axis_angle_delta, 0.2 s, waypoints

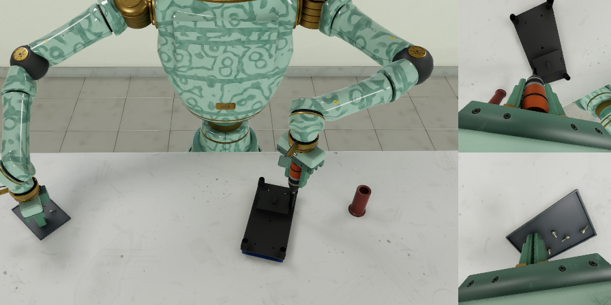R 461 -507 775, 0 0 -100, -90 -44 0, 3. L 439 176 925, 0 0 -100, -75 -66 0, 37. Base. Camera 1160 -12 1772, -69 2 -72, 1 100 1

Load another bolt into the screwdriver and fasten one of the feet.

right position: -0.1 -0.1 -0.1; rotation: -0.43 0.90 -0.02 0.2; gripper: 0.0
left position: 0.0 0.0 0.1; rotation: -0.24 -0.52 -0.82 0.1; gripper: 0.0
base: 0.0 0.0 0.0
